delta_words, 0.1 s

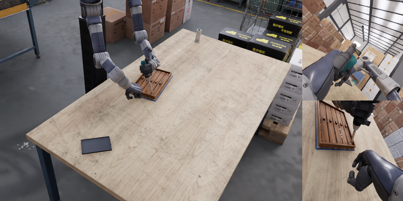R -28 1053 1329, 0 100 0, 88 0 47, 4, tips 18 33 106, 18 61 108, 6 44 75, -10 40 66, -21 39 60. L -19 912 1441, -81 -10 -57, -56 42 71, 0, tips 65 -97 78, 21 -39 84, 5 -31 73, -11 -28 66, -29 -47 76. Base. Camera 1115, 4 62 78, 100 -7 0

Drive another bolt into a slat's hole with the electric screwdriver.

R right 0 tipaway 0 open 1t500500500i500499500m500500500r500500500l500500501 L right 7 up 6 away 2 tipaway 2 tipleft 4t500501502i501500495m501497495r500499496l500500499 B500500500
